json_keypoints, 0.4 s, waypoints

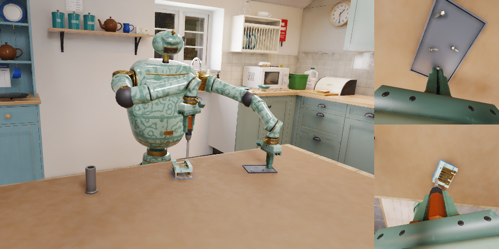R 464 -53 211, -3 -1 -100, 33 -94 0, 29. L 594 351 15, 0 0 -100, -99 17 0, 3. Base. Camera 1618 -724 549, -84 49 -23, 49 87 4
{"right": {"points": [467.3, -51.5, 331.3, 456.1, -29.9, 211.2, 472.2, -76.4, 211.4]}, "left": {"points": [594.4, 351.1, 135.0, 583.0, 353.1, 15.0, 605.7, 349.2, 15.0]}, "base": [0.0, 0.0, 0.000]}

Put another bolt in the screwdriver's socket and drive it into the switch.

{"right": {"points": [478.6, -17.3, 357.9, 469.7, -0.6, 237.8, 482.5, -37.5, 238.1]}, "left": {"points": [589.6, 347.3, 168.8, 579.3, 345.9, 48.6, 603.2, 342.2, 49.1]}}
